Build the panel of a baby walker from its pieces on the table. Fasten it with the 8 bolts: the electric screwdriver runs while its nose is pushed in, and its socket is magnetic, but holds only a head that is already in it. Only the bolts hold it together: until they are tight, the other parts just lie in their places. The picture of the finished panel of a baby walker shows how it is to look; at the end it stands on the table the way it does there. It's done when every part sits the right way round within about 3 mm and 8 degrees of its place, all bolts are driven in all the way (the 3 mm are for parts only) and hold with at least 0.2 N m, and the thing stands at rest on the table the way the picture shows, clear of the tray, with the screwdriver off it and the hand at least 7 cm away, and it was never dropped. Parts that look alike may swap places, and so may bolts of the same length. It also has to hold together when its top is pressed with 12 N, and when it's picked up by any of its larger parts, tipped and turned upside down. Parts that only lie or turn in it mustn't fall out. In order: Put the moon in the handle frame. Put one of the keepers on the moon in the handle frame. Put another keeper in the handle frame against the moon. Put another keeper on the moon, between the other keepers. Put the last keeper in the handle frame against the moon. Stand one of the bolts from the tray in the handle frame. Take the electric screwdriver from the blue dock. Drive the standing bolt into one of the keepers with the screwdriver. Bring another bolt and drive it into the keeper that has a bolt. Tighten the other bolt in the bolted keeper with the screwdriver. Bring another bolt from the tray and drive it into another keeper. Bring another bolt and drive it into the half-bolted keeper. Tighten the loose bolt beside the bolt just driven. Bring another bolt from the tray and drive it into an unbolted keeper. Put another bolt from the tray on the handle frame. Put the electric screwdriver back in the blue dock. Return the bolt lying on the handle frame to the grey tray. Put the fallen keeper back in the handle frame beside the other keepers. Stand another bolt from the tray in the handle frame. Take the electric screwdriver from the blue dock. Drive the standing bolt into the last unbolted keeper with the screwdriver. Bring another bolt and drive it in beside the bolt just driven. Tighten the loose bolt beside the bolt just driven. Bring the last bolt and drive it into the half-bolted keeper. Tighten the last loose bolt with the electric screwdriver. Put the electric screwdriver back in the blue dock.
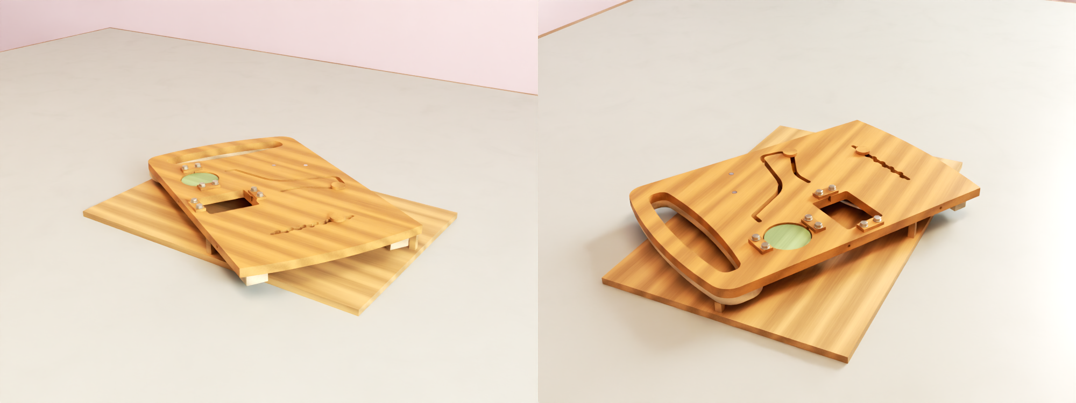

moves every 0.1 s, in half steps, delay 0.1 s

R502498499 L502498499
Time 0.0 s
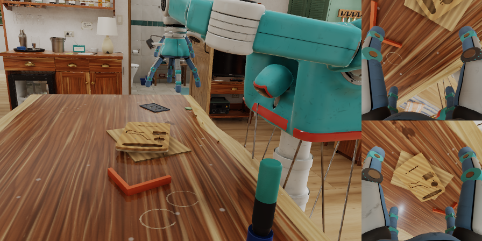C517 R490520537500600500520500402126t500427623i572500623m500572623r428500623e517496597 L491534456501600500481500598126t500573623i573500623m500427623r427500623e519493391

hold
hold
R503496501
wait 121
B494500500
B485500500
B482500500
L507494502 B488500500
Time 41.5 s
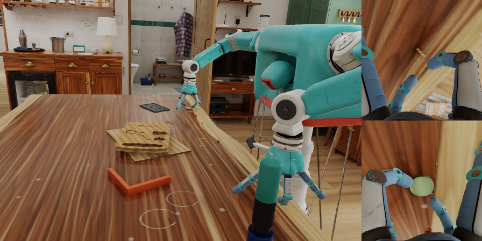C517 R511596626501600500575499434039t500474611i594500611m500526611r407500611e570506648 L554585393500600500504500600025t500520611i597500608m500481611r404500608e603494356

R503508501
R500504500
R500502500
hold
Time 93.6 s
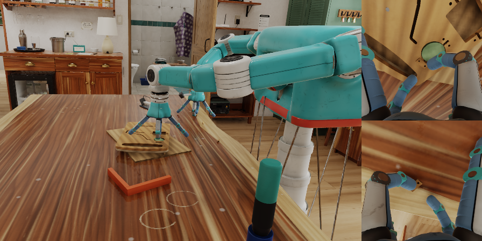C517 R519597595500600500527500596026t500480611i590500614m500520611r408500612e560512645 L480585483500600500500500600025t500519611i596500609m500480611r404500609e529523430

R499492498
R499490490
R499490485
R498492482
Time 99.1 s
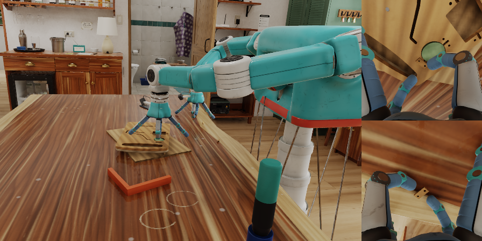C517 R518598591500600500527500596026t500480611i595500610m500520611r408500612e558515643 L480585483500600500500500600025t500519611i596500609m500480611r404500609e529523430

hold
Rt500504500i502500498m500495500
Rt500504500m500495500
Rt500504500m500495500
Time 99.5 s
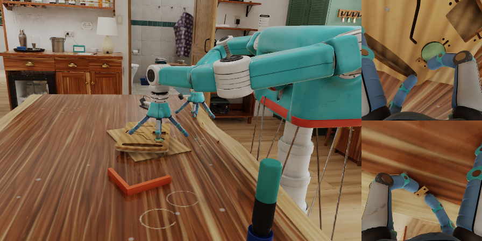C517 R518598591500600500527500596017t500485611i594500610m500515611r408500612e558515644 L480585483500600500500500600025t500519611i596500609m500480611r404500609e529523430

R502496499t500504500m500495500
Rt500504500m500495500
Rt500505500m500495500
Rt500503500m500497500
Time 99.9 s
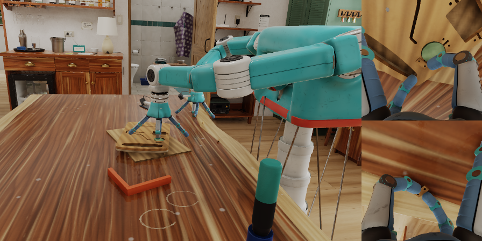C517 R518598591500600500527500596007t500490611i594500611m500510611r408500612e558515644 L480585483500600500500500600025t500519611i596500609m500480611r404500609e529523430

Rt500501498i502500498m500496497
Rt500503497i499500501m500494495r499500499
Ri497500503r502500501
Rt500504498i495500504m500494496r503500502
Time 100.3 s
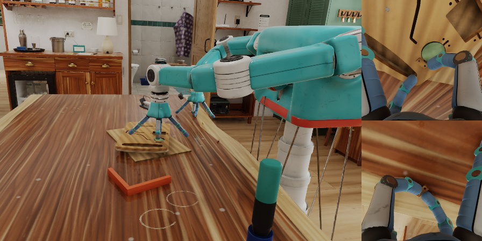C517 R518598591500600500527500596005t500491611i593500611m500509611r408500612e558515644 L480585483500600500500500600025t500519611i596500609m500480611r404500609e529523430

Rr502500502
Ri496500503
Rr499500500
hold
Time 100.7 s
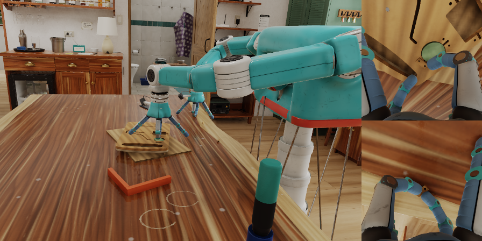C517 R518598591500600500527500596004t500491611i589500615m500509611r412500616e558515644 L480585483500600500500500600025t500519611i596500609m500480611r404500609e529523430

Rr501500501
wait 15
R499490498 L508496504500496500500
R498470494t500503498m500495497r499500499 L525490511500488500500
R489450480500506500500e485480494 L544484519500478500500
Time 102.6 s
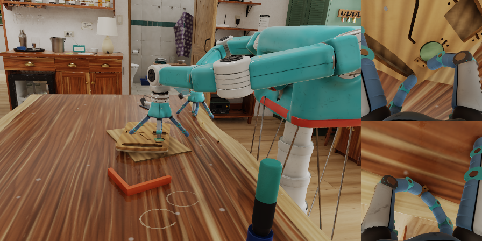C517 R518596591500600500527500596004t500491611i588500616m500509611r413500616e558514644 L481585484500600500497500600025t500519611i596500609m500480611r404500609e529523430

R476436453500516500500i501500500 L564476527500470500500
R465438432500524500500r501500500 L577476536500460500500
R457450421500530500500i502500499 L580480539500450500500
R454464418500536500500r502500501 L580486537500442500500
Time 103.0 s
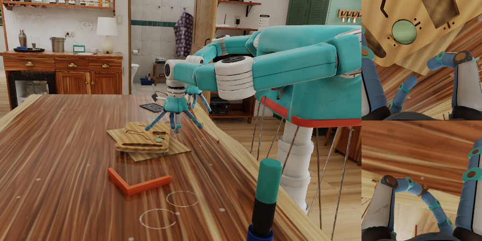C517 R512584580500600500540500592004t500491611i588500616m500509612r414500616e551513640 L495581490500600500472500596025t500519611i596500609m500480611r404500609e530523426

R453474416500540500500m500496497 L581492534499436498500
R454486412500544500500t500502498i502500499 L581498534499434498500
R454496412500544500500 L580500537500434500500
R454498412500544500500r499500500 L582502538500440500500
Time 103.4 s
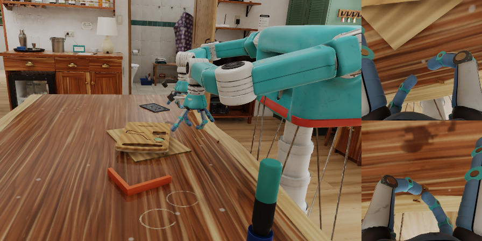C517 R500581559501600500569499572004t500491611i590500614m500509611r415500617e533523623 L515581499500600500427500568025t500519611i596500609m500480611r404500609e531527428

R452496411501546502500 L584506538500450500500e509536527
R452494411501546502500e448514412 L578510533500460500500
R453496408498546501500m500496498r499500499 L569512530500470500500
R453498410499544503500r498500498 L554510524500478500500
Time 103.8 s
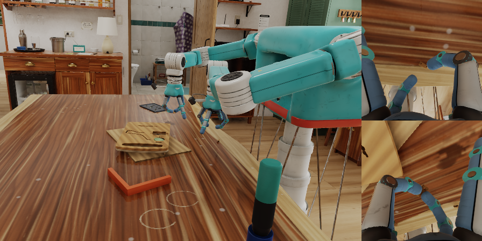C517 R489580539501600500590499544004t500491611i588500615m500509611r413500616e521527603 L532583506500600500409500542025t500519611i596500609m500480611r404500609e533534434

R455500409501544502500 L537508517501486497500
R457502409501542502500i502500498r501500500 L520502510
R457508409500536500500 L509500503500498500500
R460514416498530501500
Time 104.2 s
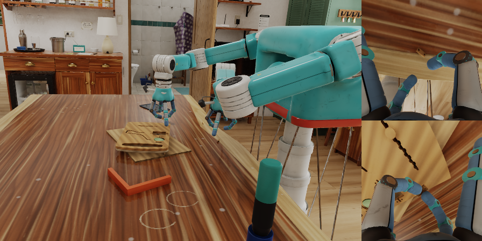C517 R480582521501600501598499517004t500491611i588500615m500509612r413500615e516528586 L537585509501600501407500536025t500519611i596500609m500480611r404500609e534537437

R463520426499524503500 L502496499
R470522442501516502500m500496497
R479514463501510502500
R489508480
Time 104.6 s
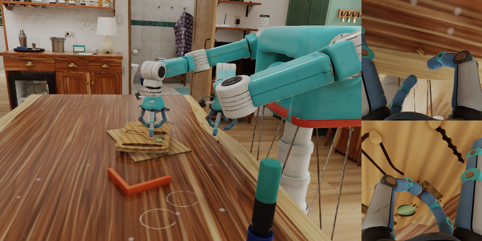C517 R472587506501600501600499501004t500491611i587500616m500509612r414500616e515528566 L537585509500600500407500536025t500519611i596500609m500480611r404500609e534537437

hold
hold
hold
hold
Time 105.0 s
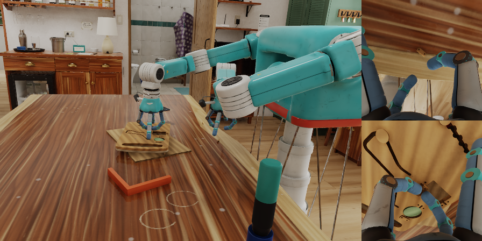C517 R471587505500600501600500500004t500491611i587500616m500508611r414500616e515528562 L537584509500600500407500536025t500519611i596500609m500480611r404500609e534537437

hold
hold
hold
hold
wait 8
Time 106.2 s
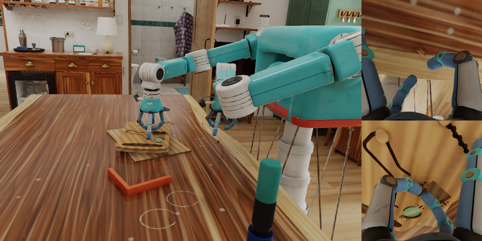C517 R471587505500600500600500500004t500491611i587500616m500508611r414500616e515528562 L537585509500600500407500536025t500519611i596500609m500480611r404500609e534537437

hold
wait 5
R503502501t500502499r499500500
R503506503m500497498
R504506505i505500496r499500499
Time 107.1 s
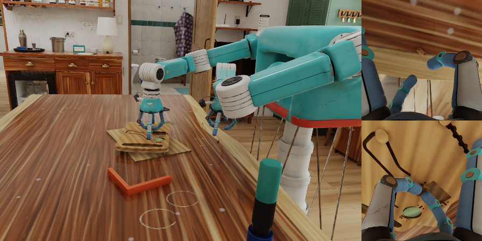C517 R471588505500600500600500500004t500491611i587500616m500508611r414500616e515528562 L537585509500600500407500536025t500519611i596500609m500480611r404500609e534537437

R504504505r499500499
hold
Rr498500499
hold
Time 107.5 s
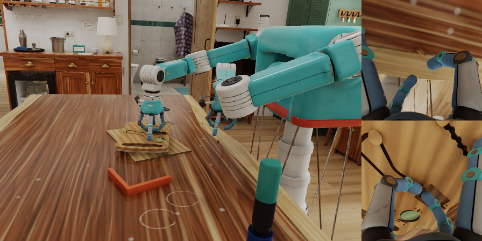C517 R472589506500600500600500500004t500491611i588500615m500508611r411500614e515529563 L537585509500600500407500536025t500519611i596500609m500480611r404500609e534537437

Ri504500497
hold
hold
R502498499500498500500
R502500499r499500499
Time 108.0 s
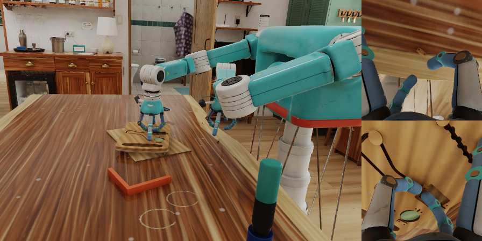C517 R472589506500600500600500501004t500491611i592500613m500508611r411500614e515529563 L537585509500600500407500536025t500519611i596500609m500480611r404500609e534537437

Ri501500499
R499498498
R501498497
R501498496
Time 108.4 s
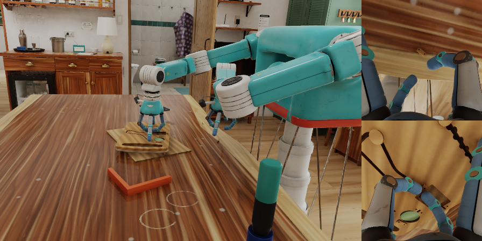C517 R472590505500600500600500501004t500491611i591500613m500508611r410500614e516529562 L537585509500600500407500536025t500519611i596500609m500480611r404500609e534537437

R501498496
R503496495
R503498495
hold
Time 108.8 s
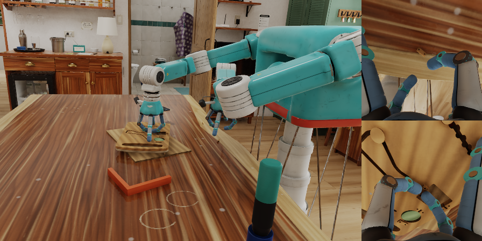C517 R472590505500600501600500501004t500490611i590500614m500508611r410500613e516529561 L537585509500600500407500536025t500519611i596500609m500480611r404500609e534537437

R502498499
R501498504
R501498508
R501498508
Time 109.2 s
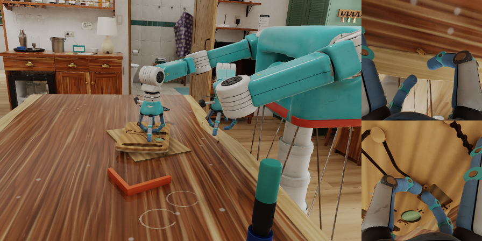C517 R472590505500600500600500501004t500490611i590500614m500509611r410500613e516529561 L537585509500600500407500536025t500519611i596500609m500480611r404500609e534537437

R500498506
R497498503
R496500501t500501499i501500499m500499499
Rt500499500i501500500m500499500
